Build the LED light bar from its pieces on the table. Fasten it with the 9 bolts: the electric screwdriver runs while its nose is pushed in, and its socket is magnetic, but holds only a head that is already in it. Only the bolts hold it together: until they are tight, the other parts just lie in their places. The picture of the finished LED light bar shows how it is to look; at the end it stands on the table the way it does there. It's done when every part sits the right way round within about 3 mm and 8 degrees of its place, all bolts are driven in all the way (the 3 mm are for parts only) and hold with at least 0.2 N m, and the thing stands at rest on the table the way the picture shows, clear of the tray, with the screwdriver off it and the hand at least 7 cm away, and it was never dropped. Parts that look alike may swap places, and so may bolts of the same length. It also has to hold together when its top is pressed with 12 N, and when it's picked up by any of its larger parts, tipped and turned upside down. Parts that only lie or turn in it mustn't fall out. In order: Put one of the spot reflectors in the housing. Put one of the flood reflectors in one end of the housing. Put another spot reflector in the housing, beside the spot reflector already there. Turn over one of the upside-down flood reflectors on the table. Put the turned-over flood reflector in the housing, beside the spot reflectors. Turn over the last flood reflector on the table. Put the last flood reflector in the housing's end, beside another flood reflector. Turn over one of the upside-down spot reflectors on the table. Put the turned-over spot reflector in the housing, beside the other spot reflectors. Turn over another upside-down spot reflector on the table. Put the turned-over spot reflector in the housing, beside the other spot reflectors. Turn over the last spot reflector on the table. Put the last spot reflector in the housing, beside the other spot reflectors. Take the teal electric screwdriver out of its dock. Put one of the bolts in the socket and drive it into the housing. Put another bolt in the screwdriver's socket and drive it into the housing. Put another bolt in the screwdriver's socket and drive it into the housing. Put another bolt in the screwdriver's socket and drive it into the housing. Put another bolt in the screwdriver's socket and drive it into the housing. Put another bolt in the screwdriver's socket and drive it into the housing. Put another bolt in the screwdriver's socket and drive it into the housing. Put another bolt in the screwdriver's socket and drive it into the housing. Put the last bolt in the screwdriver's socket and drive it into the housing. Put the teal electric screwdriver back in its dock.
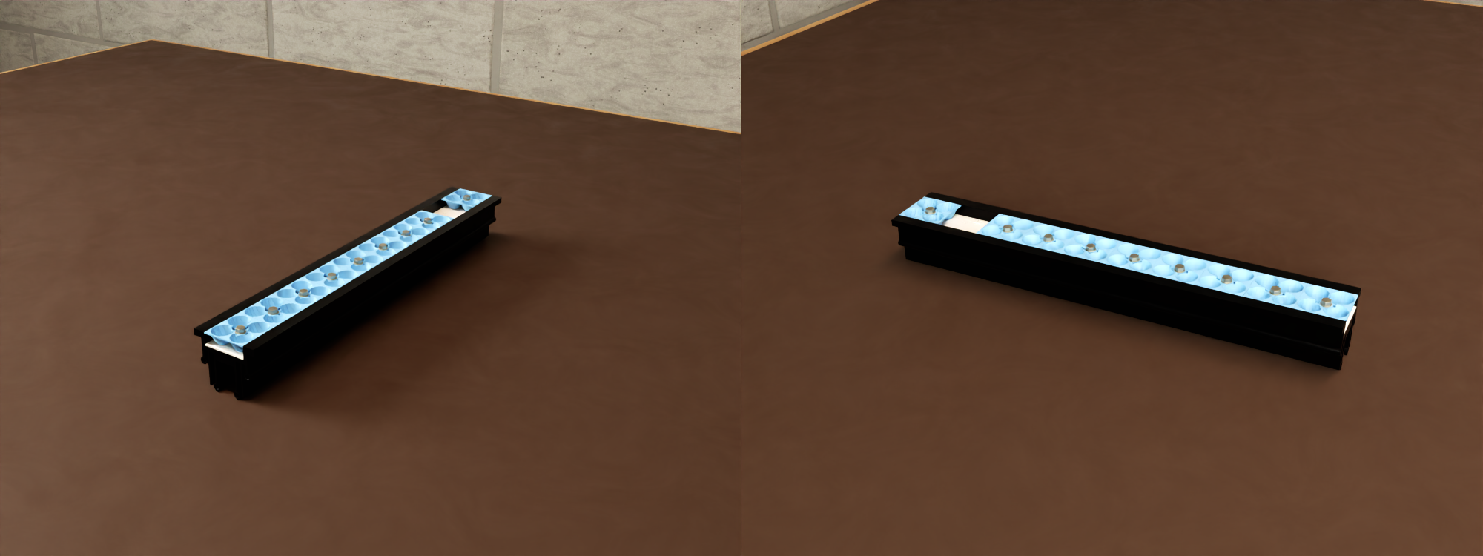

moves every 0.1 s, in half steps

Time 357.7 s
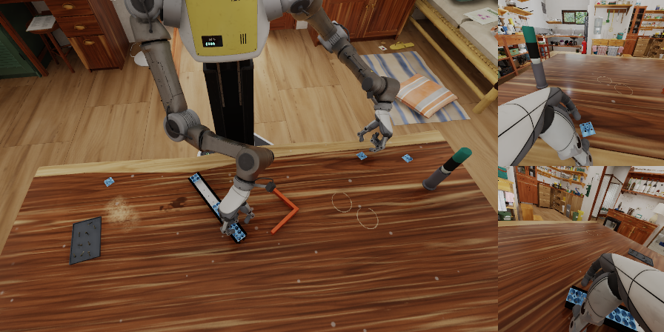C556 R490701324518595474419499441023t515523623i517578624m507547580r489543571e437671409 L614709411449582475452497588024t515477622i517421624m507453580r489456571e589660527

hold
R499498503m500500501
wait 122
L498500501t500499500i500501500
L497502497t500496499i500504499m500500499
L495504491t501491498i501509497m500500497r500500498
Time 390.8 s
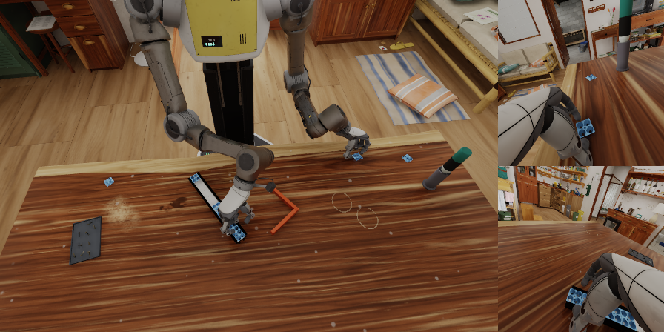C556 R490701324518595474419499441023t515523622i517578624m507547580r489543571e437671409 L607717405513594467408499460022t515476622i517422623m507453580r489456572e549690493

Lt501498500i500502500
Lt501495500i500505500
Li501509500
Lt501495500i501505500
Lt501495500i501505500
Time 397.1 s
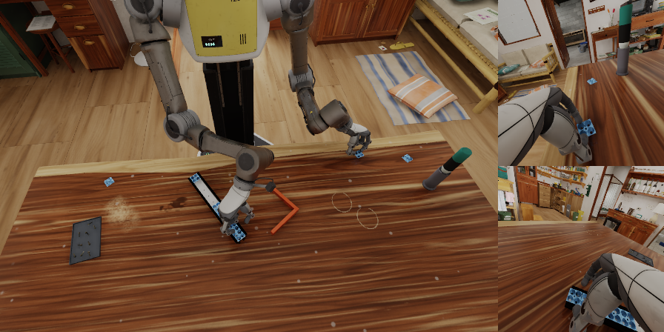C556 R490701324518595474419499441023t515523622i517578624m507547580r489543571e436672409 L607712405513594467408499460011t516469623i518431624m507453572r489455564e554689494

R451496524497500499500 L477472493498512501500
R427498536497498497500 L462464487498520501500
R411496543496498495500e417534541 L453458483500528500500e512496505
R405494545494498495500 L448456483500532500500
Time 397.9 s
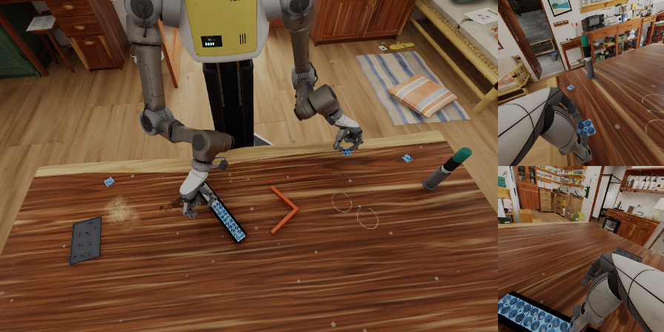C556 R457700340523592469421499439023t515523622i517578624m507547580r489543571e405683428 L588699397500594465400499497011t516469623i518431624m507453572r489455564e558688495

R400500549496498495500e410506566 L446494481498534501500
R404502547494498495500 L446498481498532501500
R407502544495498497500 L445500480499532503500e516496503
R408502542497498497500 L447500477501534502500
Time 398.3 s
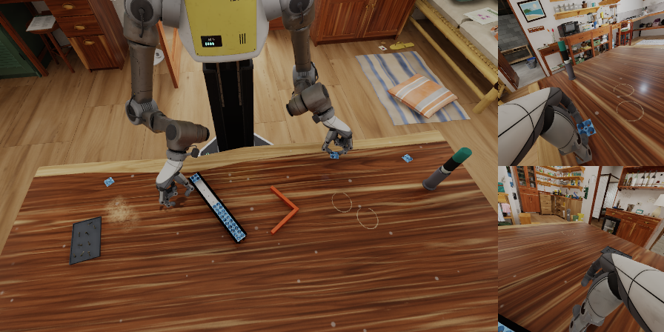C556 R436700349527590466422500437023t515523622i517578624m507547580r489543571e386684443 L576698393491594466402498520011t516469623i518431624m507453572r489455564e560687497

R406500542497498497500e416480573 L447498477500534500500
R403500543494498495500 L445498480498534501500
R401500544494498495500e415464582 L446496481499532503500
R403498545496498495500 L446496481499532503500
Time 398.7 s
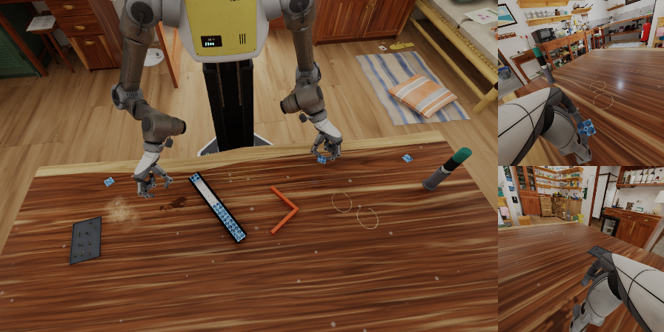C556 R416700358530588464423500436023t515523622i517578624m507547581r489543571e369678460 L564698388483594469410498543011t516469623i518431624m507453572r489455564e563686496

R406498547497498497500 L449496478500532500500
R406500549495498497500e430444589 L450498476500534500500e526494481
R404500549494498495500 L451498478501534502500
R402500550494498495500 L449500478499532503500
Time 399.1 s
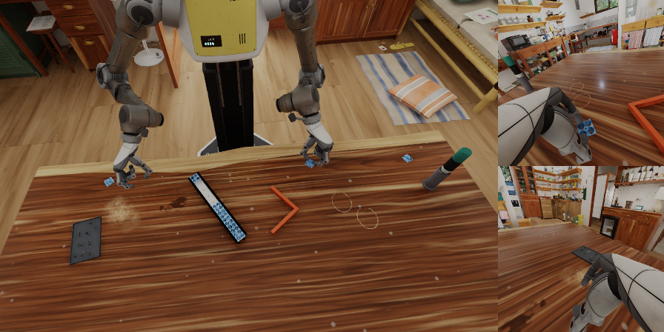C556 R396700367534586463425501434023t515523622i517578624m507547581r489543571e353667478 L553698383477594474423498564011t516469623i518431624m507453572r489455564e567685492

R402500550494498495500 L447500479499532503500
R406502547495498497500e458428580 L445498480501532502500
R409510544497498497500 L447498479500532500500
R413522542497498497500 L447500479498532501500e523494467
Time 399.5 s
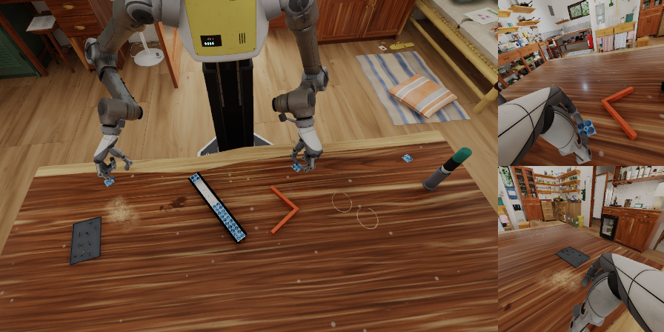C556 R376701377537584461426501433023t515523622i517578624m507547581r489543571e344652496 L540698379471594481440498580011t516469623i518431624m507453572r489455564e570685486

R417532541495498497500 L448500481499534503500
R424538539495498497500 L448498481501534502500
R441534531497500497500 L449496478501532502500
R460524521 L449496478501532502500
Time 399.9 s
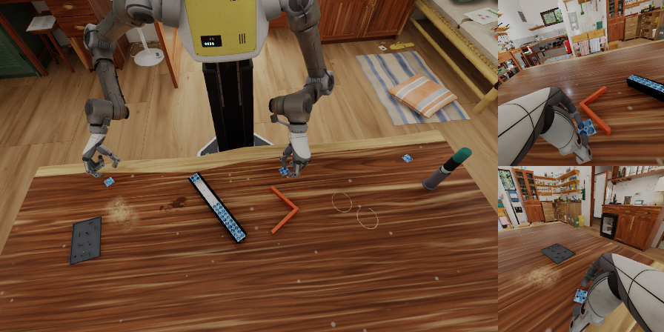C556 R361708384540582460427502431023t515523622i517578624m507547581r489543571e344645506 L529698374467594488460498592011t516469623i518431624m507453572r489455564e574684478

R479512513 L449498478501532502500
R494502506498500501500 L449500478499532503500
L449500478498532501500
L450500480500532500500
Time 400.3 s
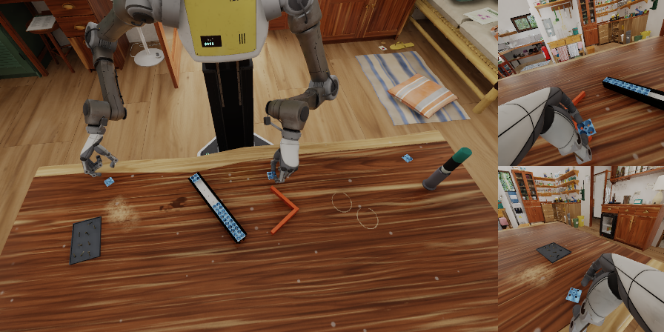C556 R358710386540582459427501431023t515523622i517578624m507547581r489543571e345645508 L517698370465594496483498599011t516469623i518431624m507453572r489455564e576682468

L449498478501532502500
L447496477501532502500
L446496475499532503500e508482439
R501498502 L447498477499534503500
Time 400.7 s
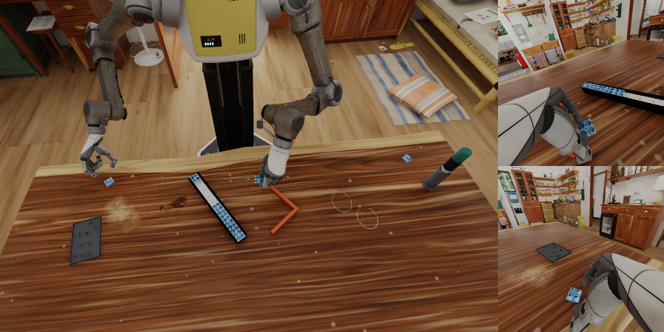C556 R358710385540582459427501431023t515523622i517578624m507547581r489543571e345645508 L505698365465594505507497600011t516469623i518431624m507453572r489455564e577679456

L449498478501534502500
L448496481500534500500
L447494479498532501500
L447496479499532503500
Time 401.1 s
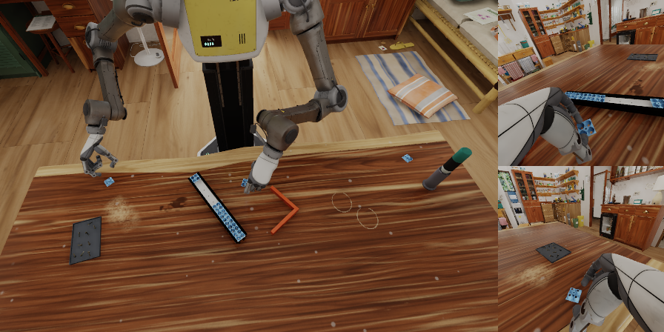C556 R358710385540582459427501431023t515523622i517578624m507547581r489543571e345645508 L494698361468594513531497595011t516469623i518431624m507453572r489455564e577675442

L447498477501532502500
L444498476501532502500
L443500474500532500500
L446504475500532500500
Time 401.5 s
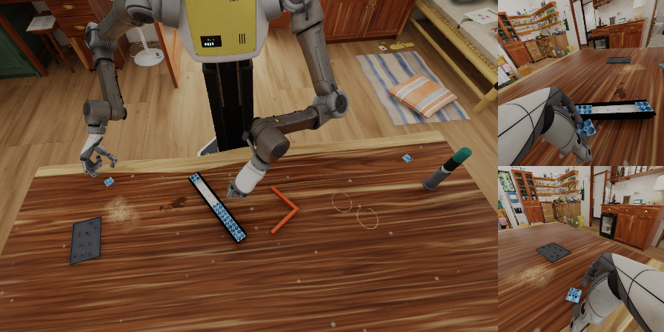C556 R358710385540582459427501431023t515523622i517578624m507547581r489543571e345645508 L482699357472594521552497585011t516469623i518431624m507453572r489455564e573670429

L447508477499532503500
L448514481499532503500
L448514481501530502500
L450514482500528500500
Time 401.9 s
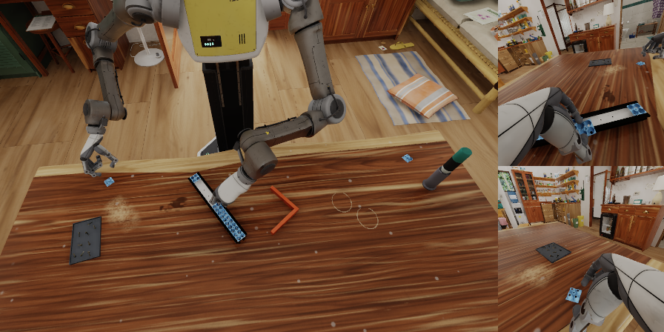C556 R358710385540582459427501431023t515523622i517578624m507547581r489543571e345645508 L471702353477593527571497570011t516469623i518431624m507453572r489455564e565664417

L459510484498524501500
L472508490498516501500
L486502496500508500500
L496498499
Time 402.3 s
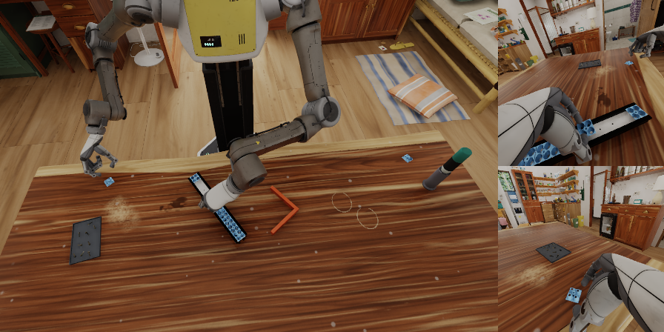C556 R358710385540582459427501431023t515523622i517578624m507547581r489543571e345645508 L464704350481593530579497561011t516469623i518431624m507453572r489455564e559661410

hold
hold
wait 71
L503500501
L501506504498500501500
